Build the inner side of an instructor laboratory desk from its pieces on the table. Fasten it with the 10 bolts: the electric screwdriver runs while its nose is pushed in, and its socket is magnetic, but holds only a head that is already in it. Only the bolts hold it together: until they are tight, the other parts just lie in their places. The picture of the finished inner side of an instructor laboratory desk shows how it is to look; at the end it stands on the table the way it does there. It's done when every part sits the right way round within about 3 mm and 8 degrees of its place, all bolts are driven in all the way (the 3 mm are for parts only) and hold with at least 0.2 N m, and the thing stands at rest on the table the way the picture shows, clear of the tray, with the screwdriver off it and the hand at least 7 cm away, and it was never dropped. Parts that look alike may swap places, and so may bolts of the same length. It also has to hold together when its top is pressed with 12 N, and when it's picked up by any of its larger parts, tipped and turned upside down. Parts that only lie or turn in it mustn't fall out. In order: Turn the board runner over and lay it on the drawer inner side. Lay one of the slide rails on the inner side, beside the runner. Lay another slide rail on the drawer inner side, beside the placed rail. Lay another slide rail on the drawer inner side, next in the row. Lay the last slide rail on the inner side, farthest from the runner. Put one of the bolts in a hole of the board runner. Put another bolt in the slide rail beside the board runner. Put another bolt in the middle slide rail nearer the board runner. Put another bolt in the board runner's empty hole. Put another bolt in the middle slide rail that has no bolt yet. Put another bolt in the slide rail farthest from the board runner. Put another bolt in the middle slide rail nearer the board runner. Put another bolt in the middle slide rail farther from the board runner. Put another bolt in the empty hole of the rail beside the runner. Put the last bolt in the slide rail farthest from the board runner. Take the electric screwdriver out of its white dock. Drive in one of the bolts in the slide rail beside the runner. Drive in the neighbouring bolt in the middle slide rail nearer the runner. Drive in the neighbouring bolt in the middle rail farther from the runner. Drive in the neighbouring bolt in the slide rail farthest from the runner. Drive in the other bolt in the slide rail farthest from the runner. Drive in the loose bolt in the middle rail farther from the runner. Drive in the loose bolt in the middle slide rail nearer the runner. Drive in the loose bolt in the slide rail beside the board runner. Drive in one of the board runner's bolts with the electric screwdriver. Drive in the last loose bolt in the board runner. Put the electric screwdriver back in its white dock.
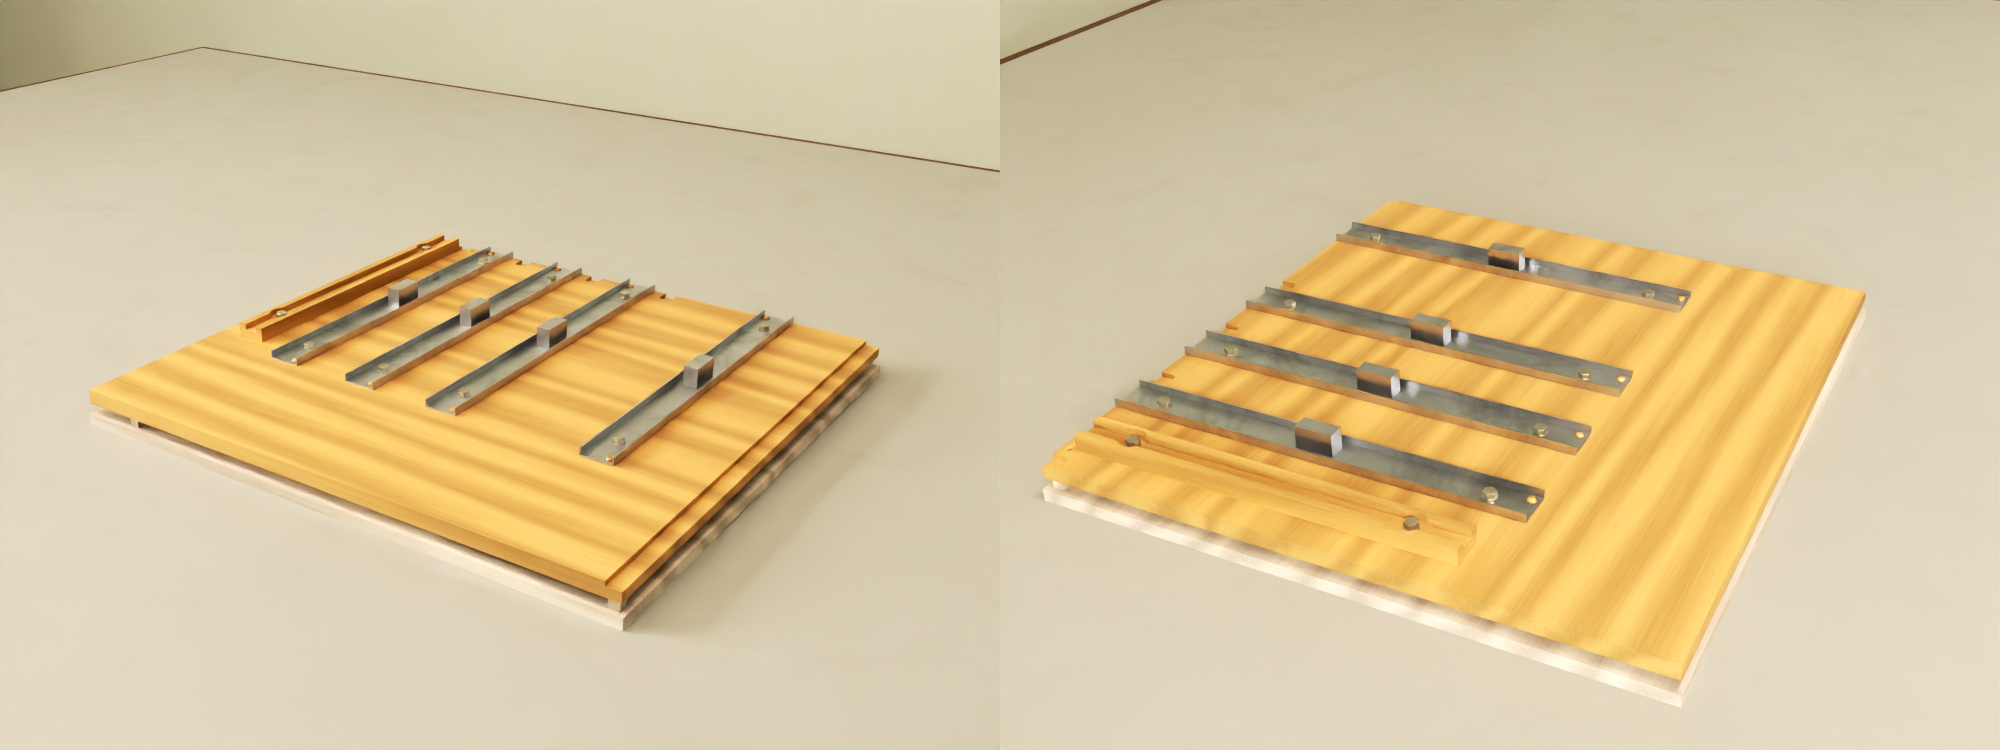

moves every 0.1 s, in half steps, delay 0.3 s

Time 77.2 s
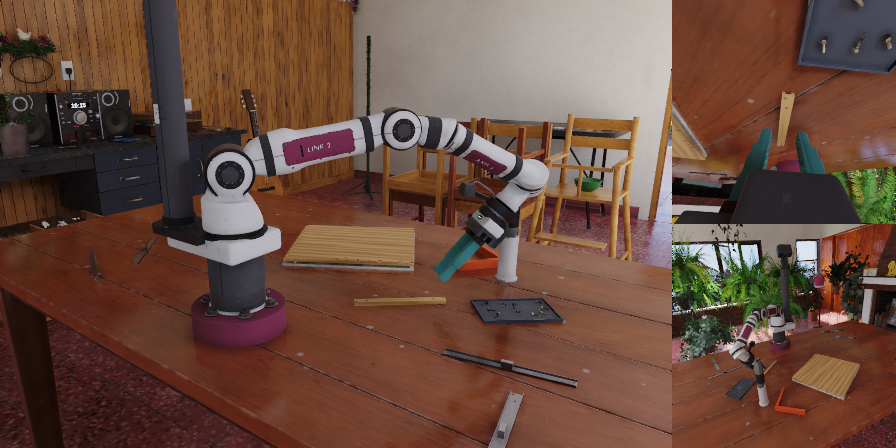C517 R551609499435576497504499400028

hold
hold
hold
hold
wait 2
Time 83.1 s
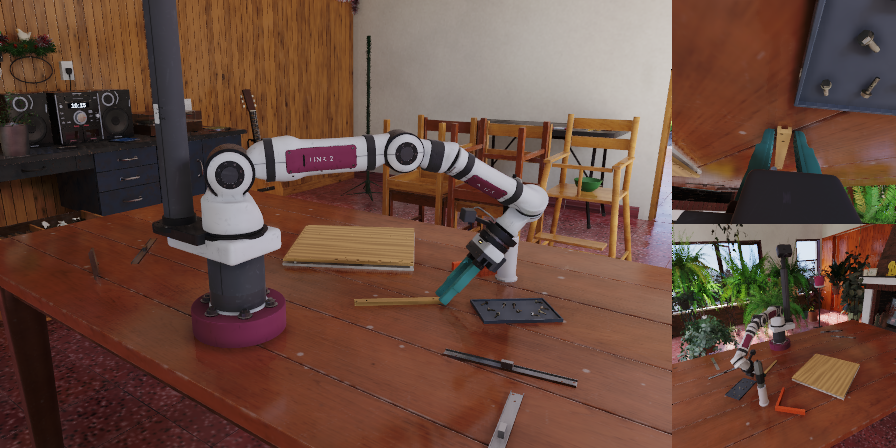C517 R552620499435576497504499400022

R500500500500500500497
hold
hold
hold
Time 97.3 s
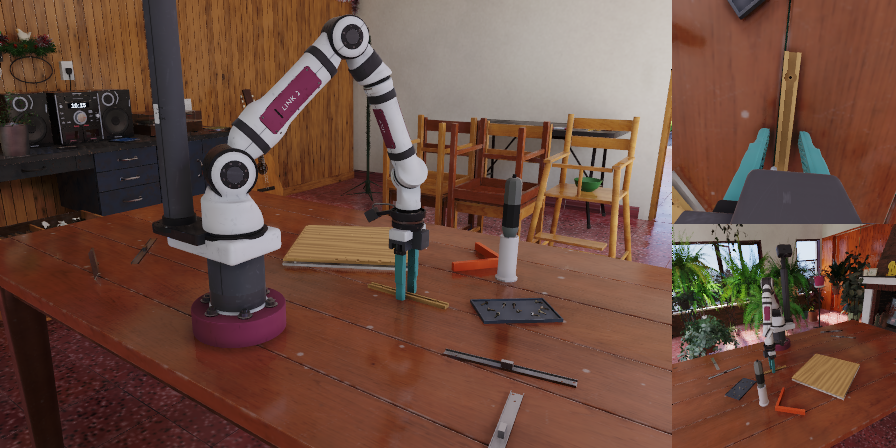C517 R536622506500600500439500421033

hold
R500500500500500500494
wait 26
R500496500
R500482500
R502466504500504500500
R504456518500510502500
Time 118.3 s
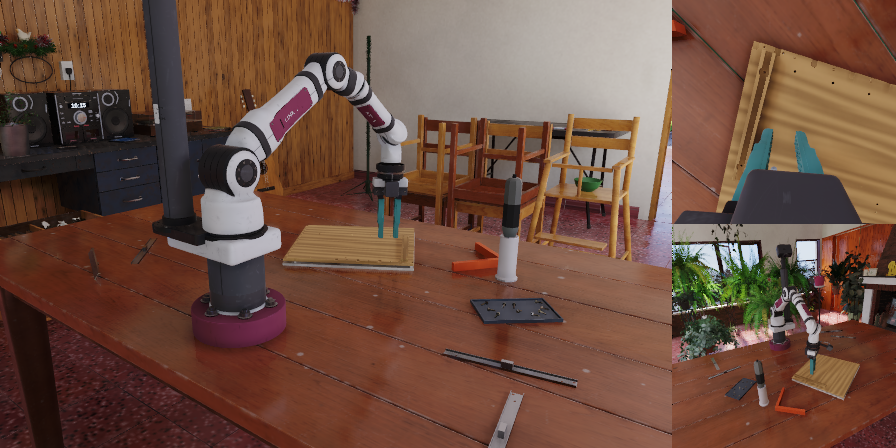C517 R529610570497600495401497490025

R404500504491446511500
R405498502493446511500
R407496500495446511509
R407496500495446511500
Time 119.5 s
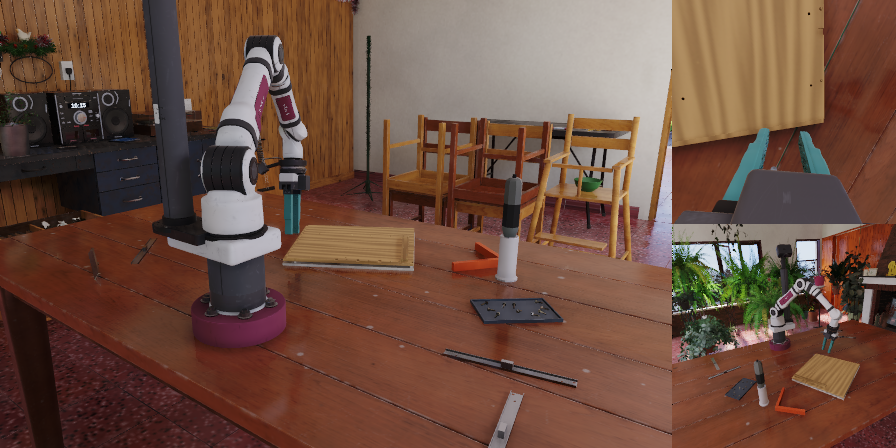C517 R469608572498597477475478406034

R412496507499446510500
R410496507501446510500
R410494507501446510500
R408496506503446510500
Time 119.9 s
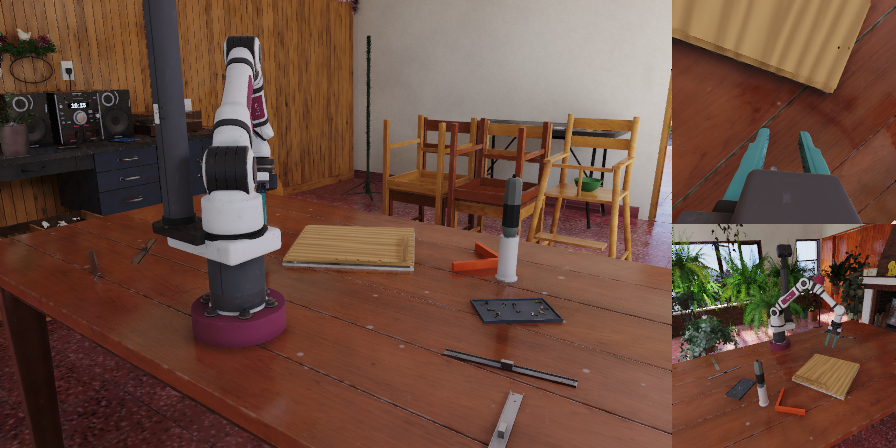C517 R451607573502597477515477404034

R408498506503444510500
R408498508503444510500
R408500508505446509500
R406500508505446509500
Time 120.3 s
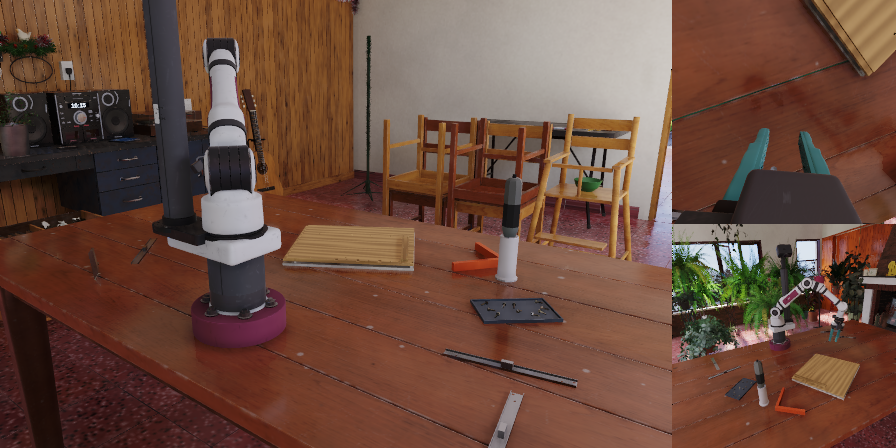C517 R432606574505598480553480417034

R402500508505446509500
R402500506507446511500
R402498506507446511500
R400496507507446511500
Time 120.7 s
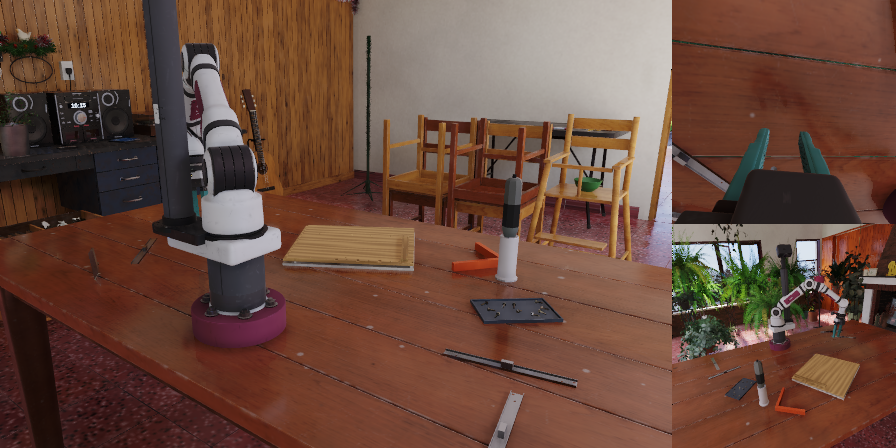C517 R413606576508599485582485444034

R398494509509446511500
R403498510509450511500
R411504511509454511500
R437514510507468509500
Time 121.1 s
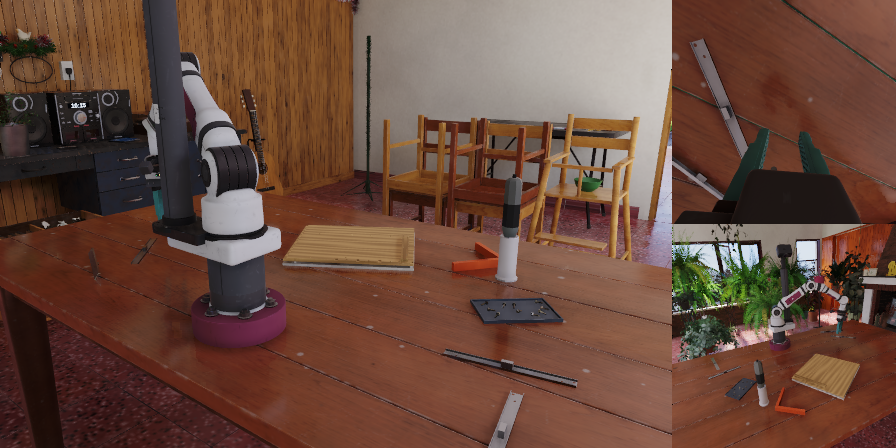C517 R392605577506600493598493480034

R464524505505484505500
R484520502502494504500
hold
hold
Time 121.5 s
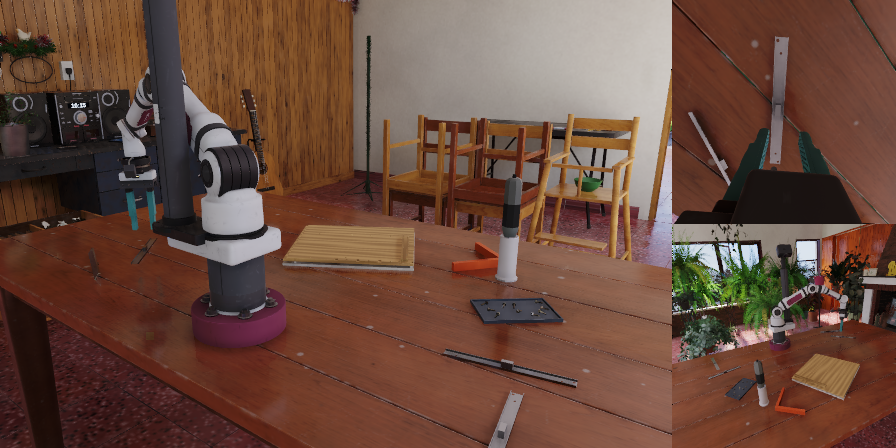C517 R376607579502600499600499508034

hold
hold
hold
hold
hold
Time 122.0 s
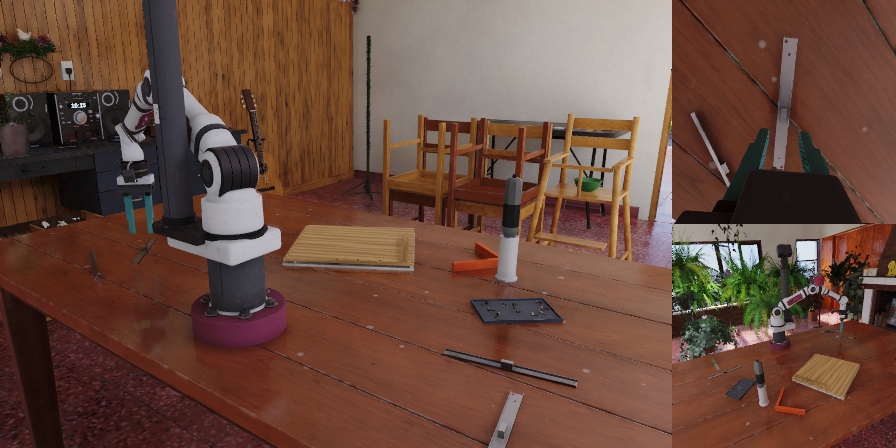C517 R375609579500600500600500509034

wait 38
R500504500
R499516504
R497530510
R498540512
R497542510
R497534508
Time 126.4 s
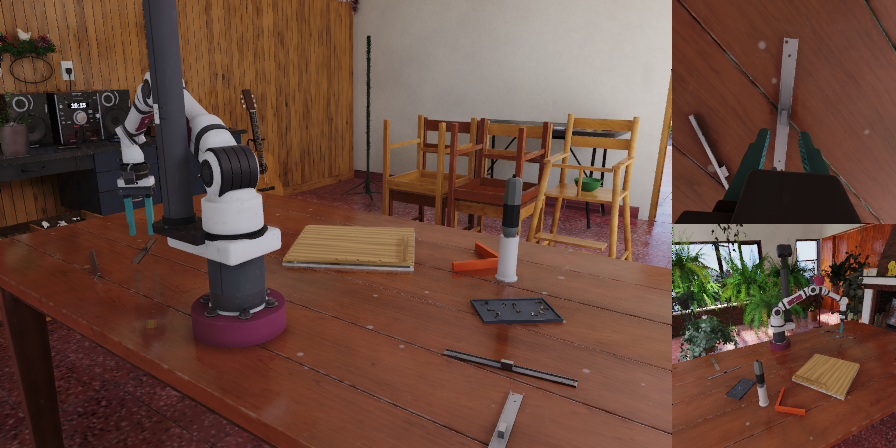C517 R375610580500600500600500509034

R497524504
R499518504
R499516504
R498510502
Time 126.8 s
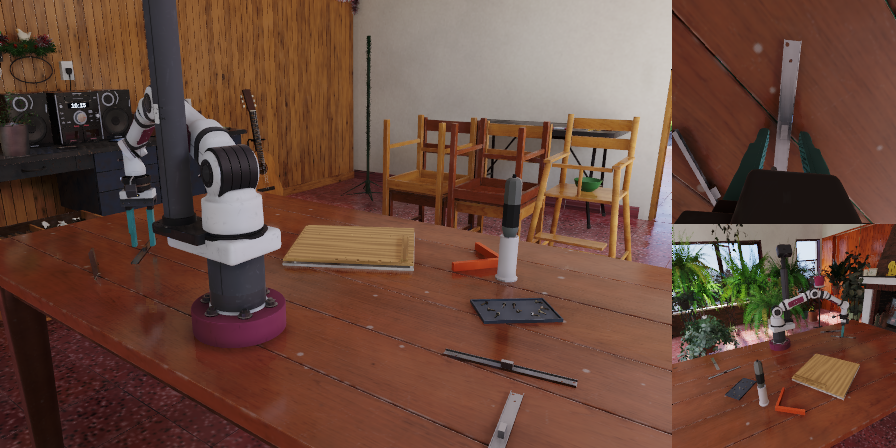C517 R374619582500600499600500509034

hold
R500500500
R500500500500500500479
hold
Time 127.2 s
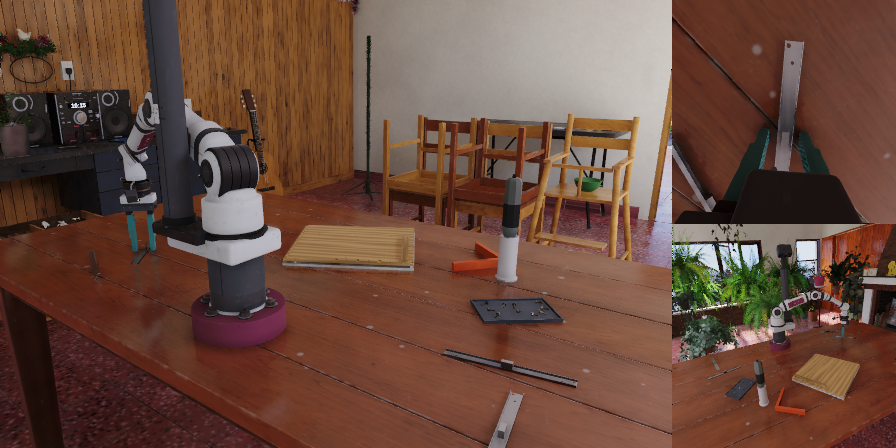C517 R374622583500600499600500509034

hold
hold
hold
hold
R500500500500500500494
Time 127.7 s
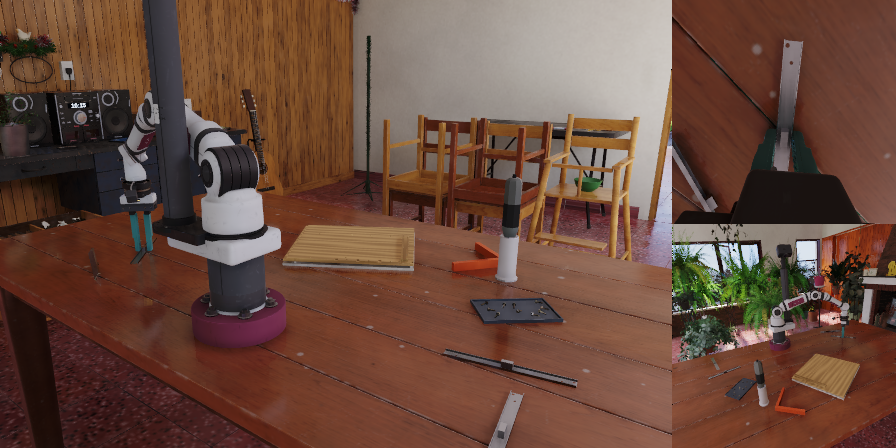C517 R374622583500600499600500509018

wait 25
R500496500
R502482502
R506466501500504500500
R520456499498512498500
R540456497495522495500
R568468493491534493500
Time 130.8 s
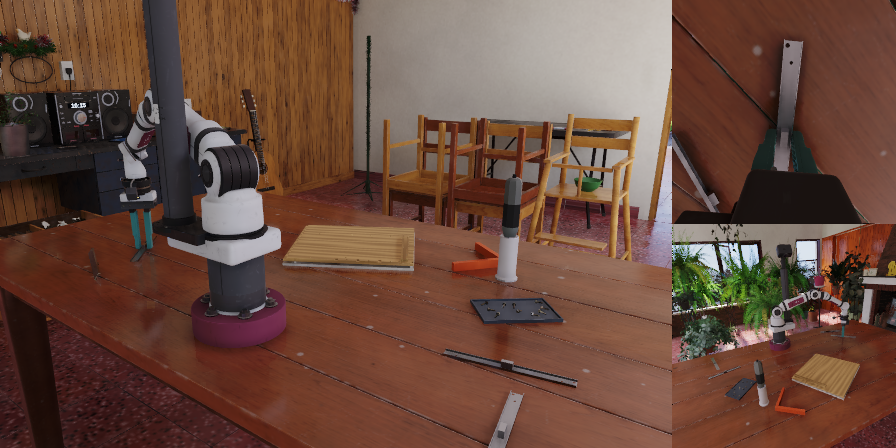C517 R374619583500600500600500509017

R590484493491546491500
R597494490491552491500
R599498487491554489500
R595500488491554489500
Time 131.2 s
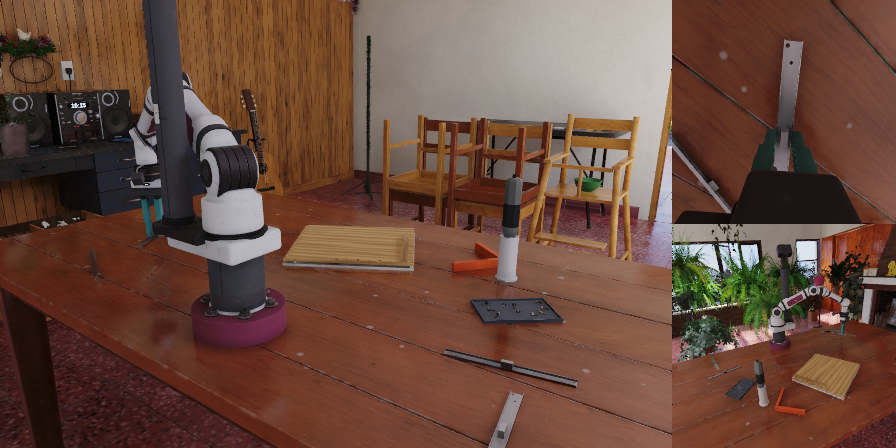C517 R385612582502600496599497489017

R594502490491554489500
R589500489493554491500
R589500489495554491500
R591498488495554491500
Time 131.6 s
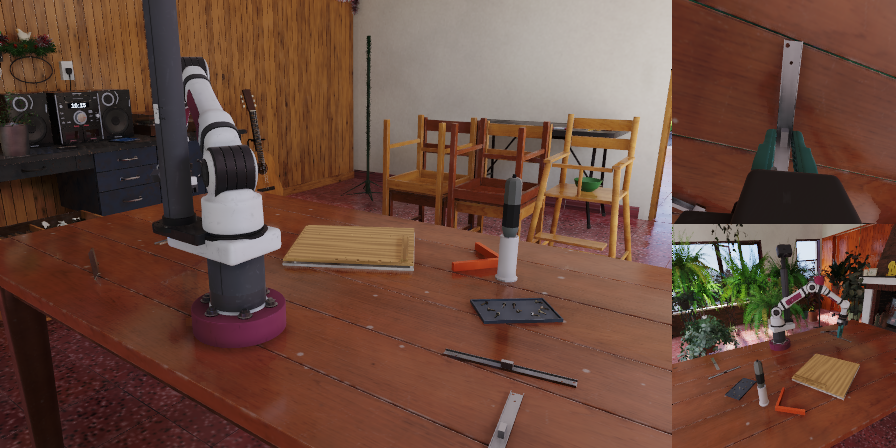C517 R405611580505599488587490453017

R593500488495554491500
R592500490497556490500
R590500493497556490500
R586498495497554492500
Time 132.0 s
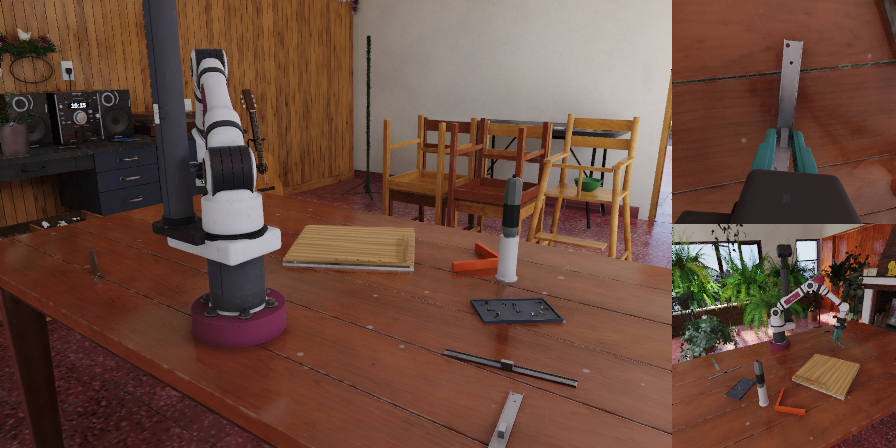C517 R424611577504598482562483423017

R584500495497554492500
R586498493499554490500
R586496493499554490500
R586498493499554492500
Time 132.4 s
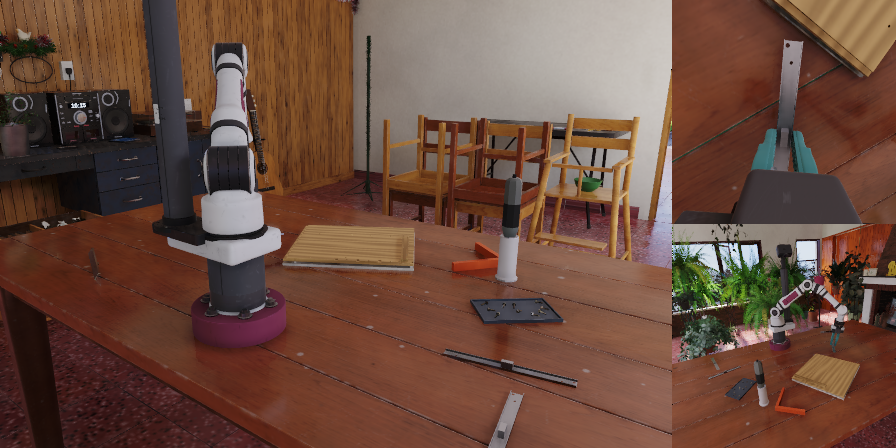C517 R443611576501598479526479406017

R584500495501554492500
R584502495501554492500
R582502496501554492500
R584500495503554492500
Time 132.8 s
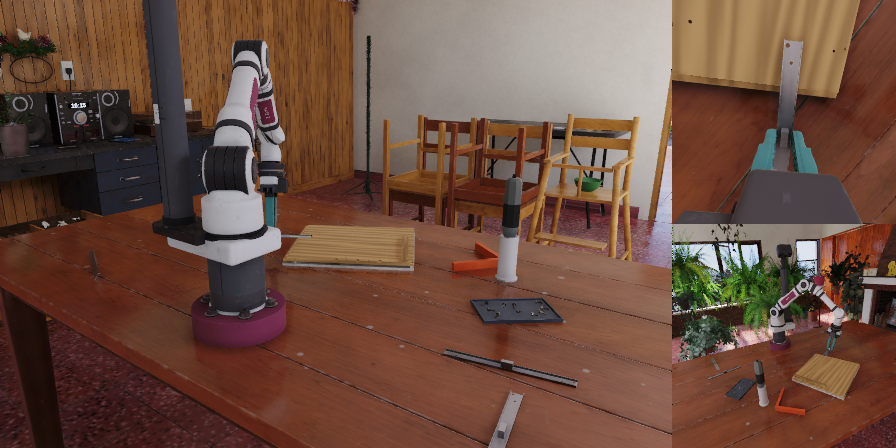C517 R461610575498598478486478403017

R586498495503554490500
R586496495503554492500
R586496495503554492500
R586498493505554491500
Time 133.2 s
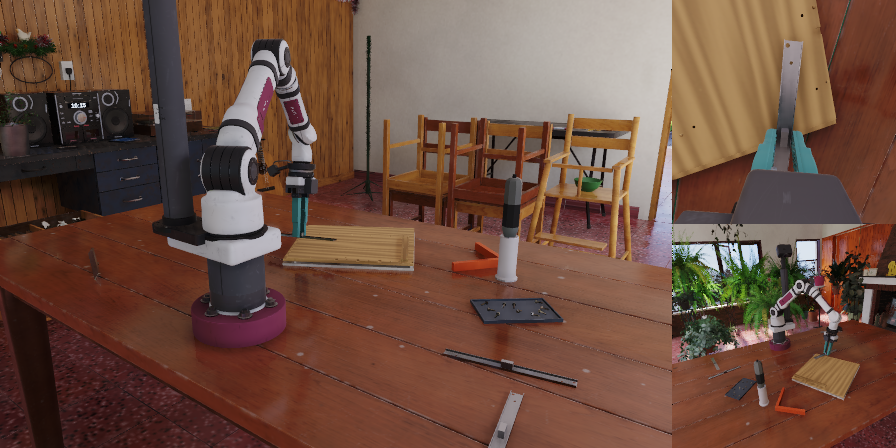C517 R478610574495598481448481416017

R586498493505554489500
R588496493505554489500
R592496492507554491500
R592498494507552491500
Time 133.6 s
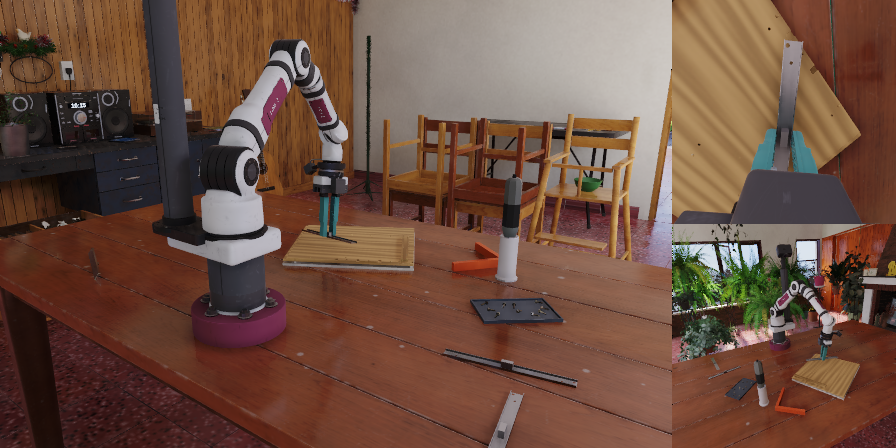C517 R496610572493599487419487443017

R592500496507552489500
R591502501509552489500
R585502501509550491500
R566512500507538493500
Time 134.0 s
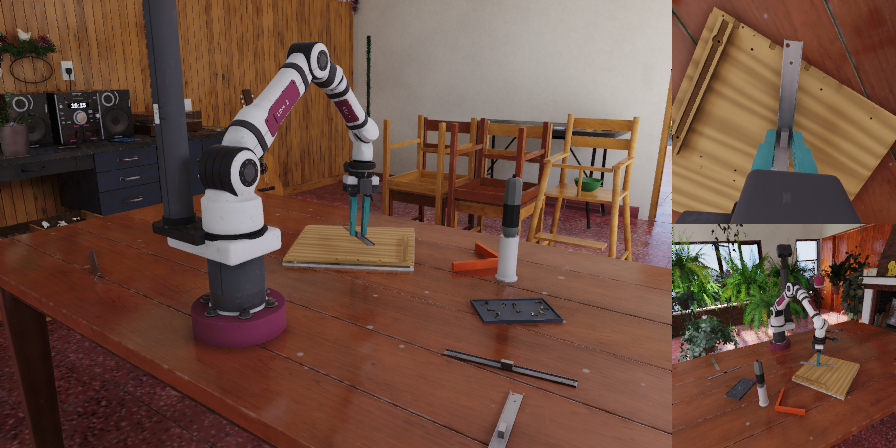C517 R515609571495600493403493478017

R546522498505524493500
R524528499503514496500
R510528501
R502518500
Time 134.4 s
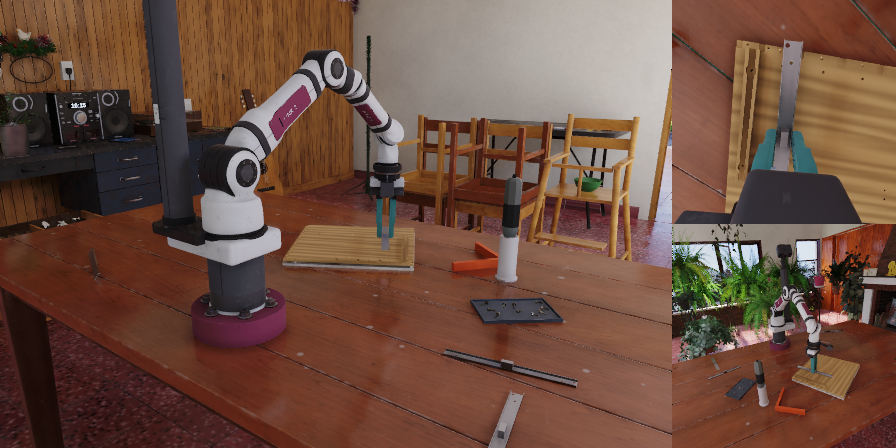C517 R531611571499600499400499509017

hold
R500500500
hold
hold
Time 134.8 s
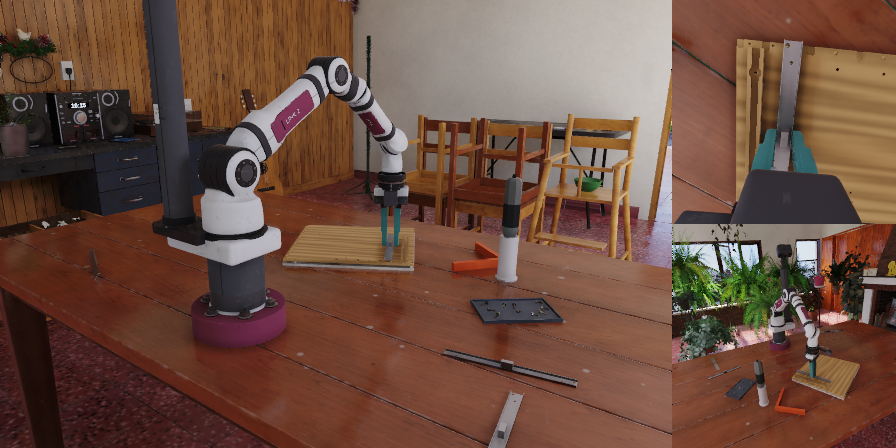C517 R533615571500600500401500514017

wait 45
R500502502500502500500
R502504502
R502504502
R502504500
R500506500
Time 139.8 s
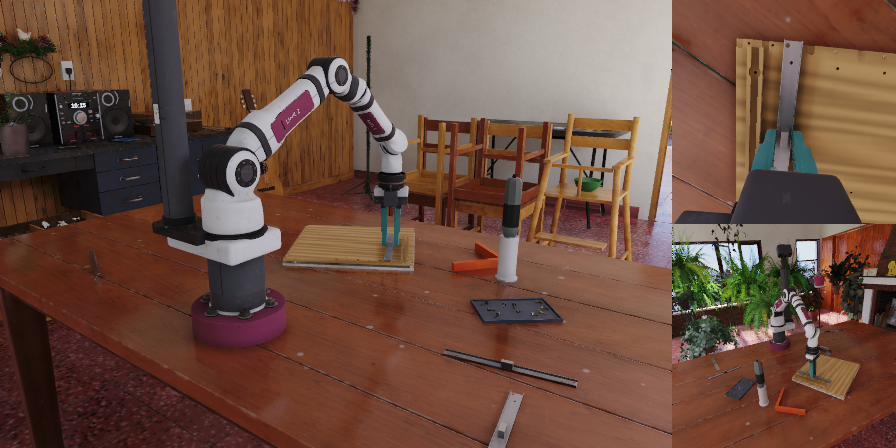C517 R533616571500600500401500514017

R500506498
R500504498500500500515
R500504498500500500510
hold
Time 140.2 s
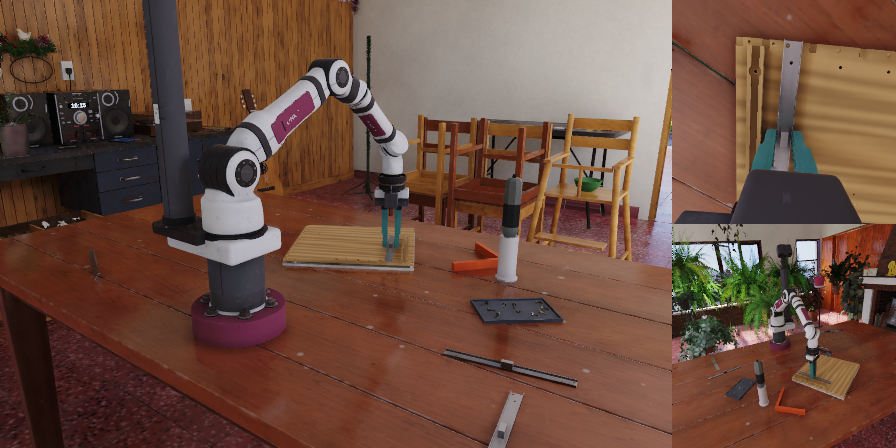C517 R533617571500600501401500514017

hold
hold
hold
hold
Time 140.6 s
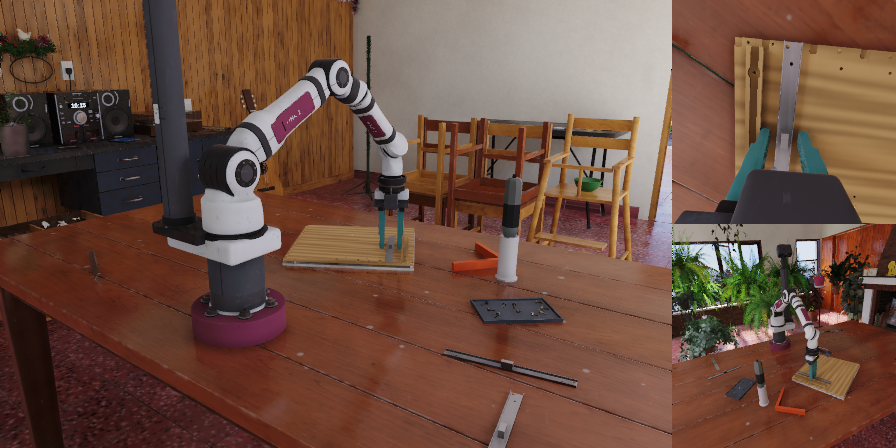C517 R533617571500600501401500514027

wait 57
R500492500
R500474498
R502466484500502500500
R508468455
R513478426498504500500
R515486407498506500500
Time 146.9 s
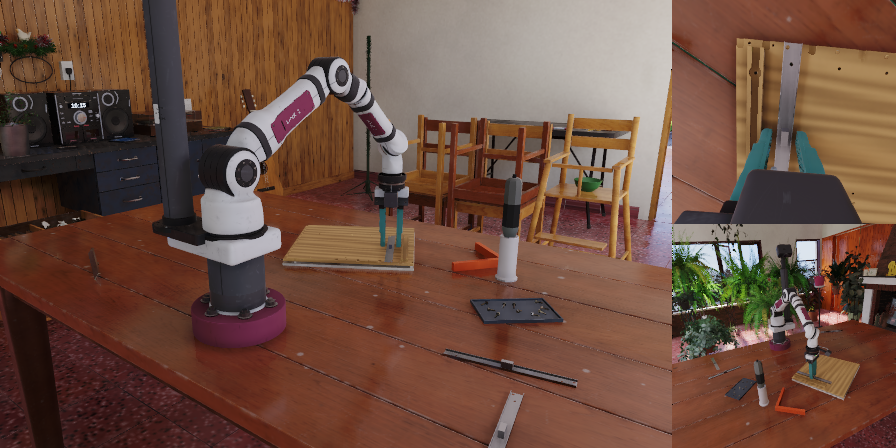C517 R533615570500600501401500514027

R513492398498506500500
R513496392498506500500
R514498389498506500500
R514498385498508500500
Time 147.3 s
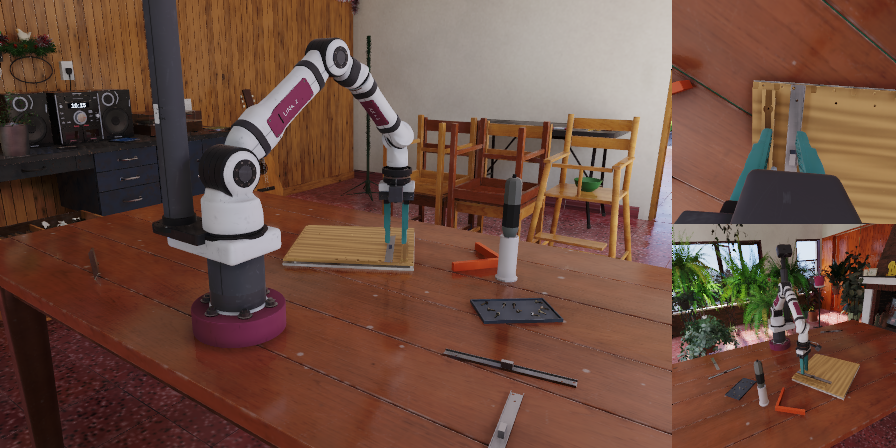C517 R536610557501600501401500517027

R514498383496508501507
R514500385496506501500
R514500387496506501500
R516500389498506500500
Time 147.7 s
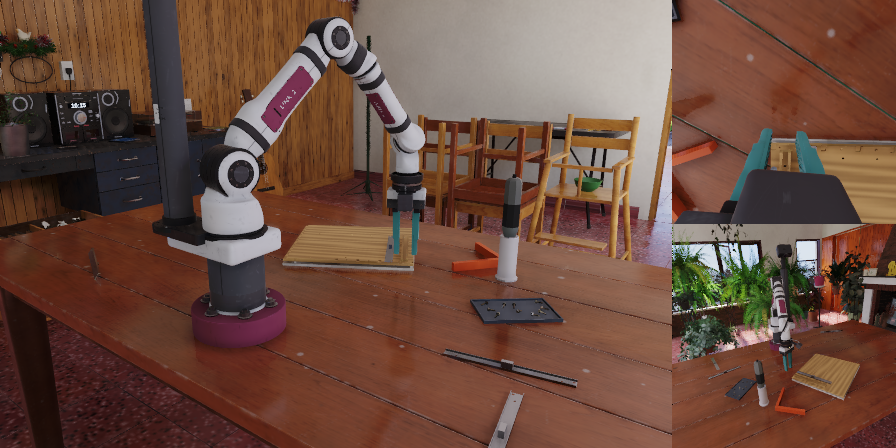C517 R538609536501600502402500521027

R517498391498506500500
R515496391496506501500
R515496391496506501500
R516498389496506501500
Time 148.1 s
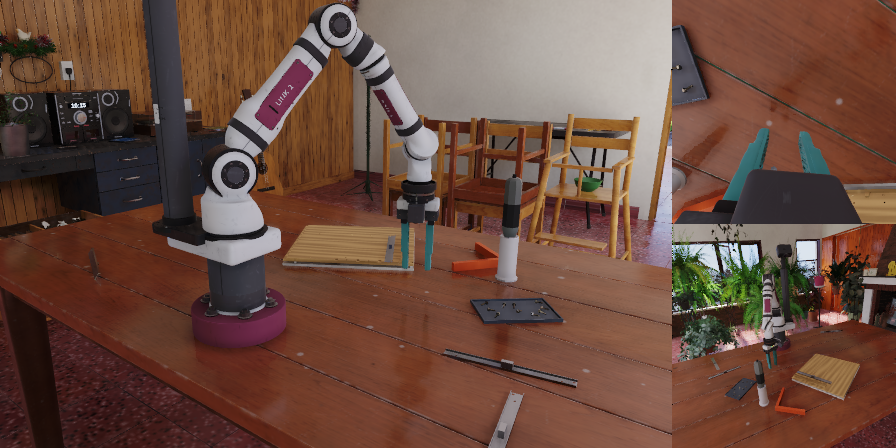C517 R541609512501600501403500526034

R514498389496508501500
R512498390496508501500
R514496389498506500500
R514498387498506500500
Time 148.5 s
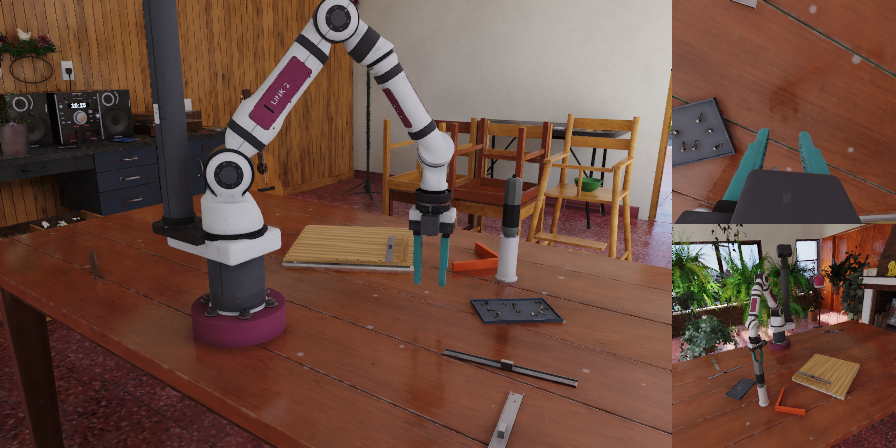C517 R545608486500600502405500530034

R514498387496506499500
R512496390496506499500
R513494392496506501500
R513494392496508501500
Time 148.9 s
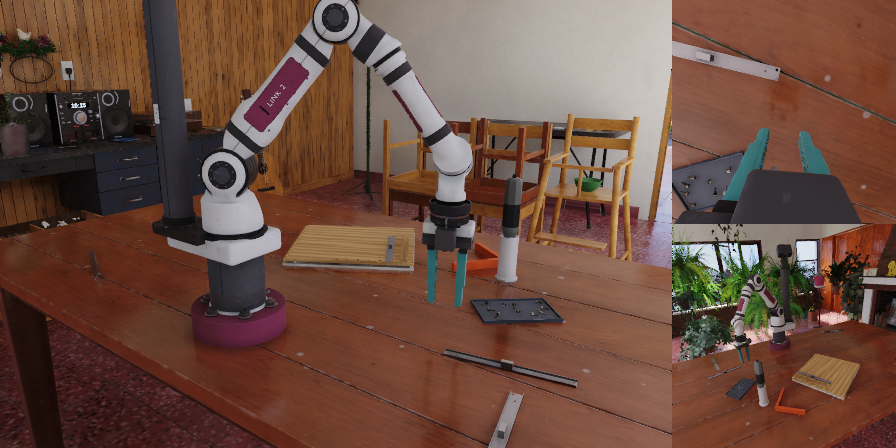C517 R548607463500600502406499535034

R511496392498508500500
R510498388498506500500
R510500386496506501500
R512502388496506499500
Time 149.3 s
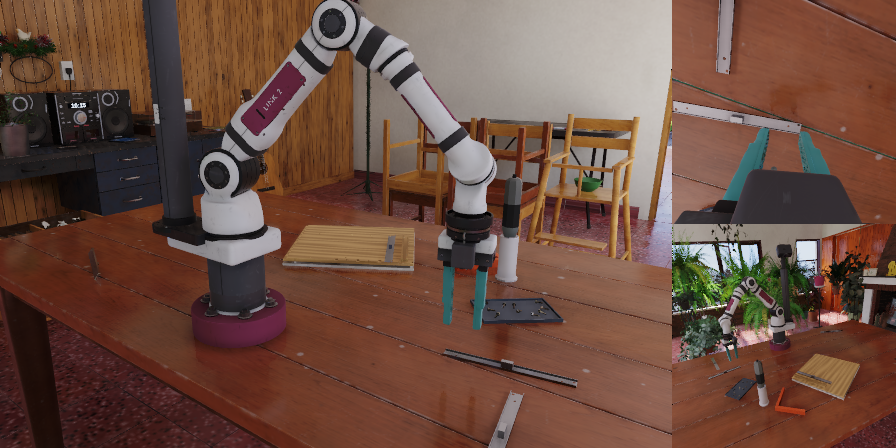C517 R550606440500600501408500540034

R513502394498506498500
R514502403498506500500
R513508426
R509518457
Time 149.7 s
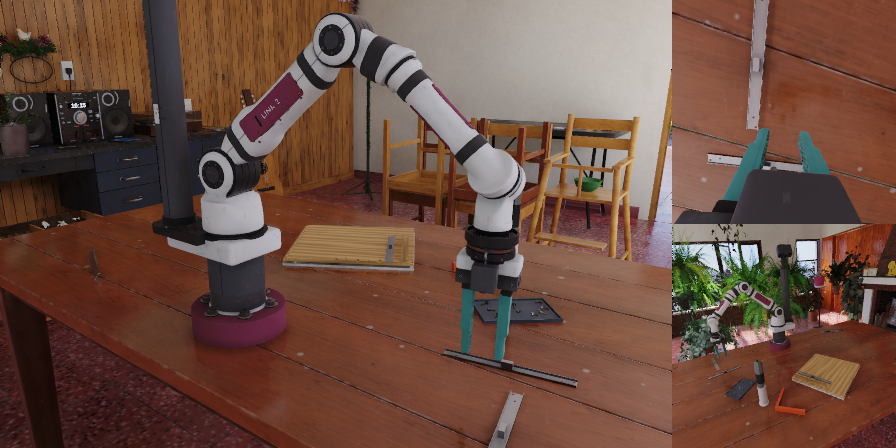C517 R552606417500600501410499544034

R506520481498502498500
R503512494
hold
hold
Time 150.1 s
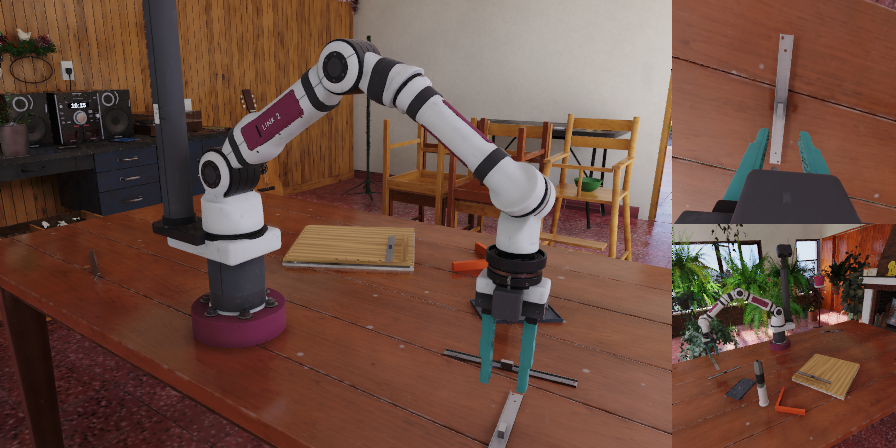C517 R554608402499600501411499546034

hold
hold
hold
hold
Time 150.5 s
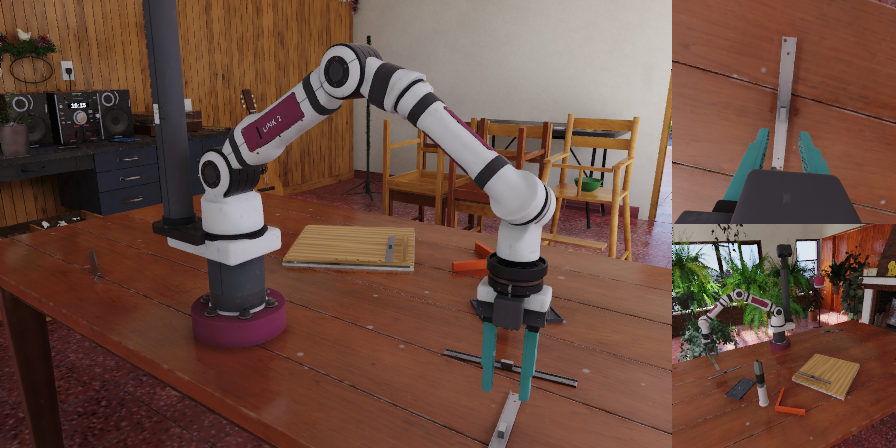C517 R555609401500600500412500547034

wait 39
R500504498
R499518494
R498532488
R496540484
R494540485
R497532488
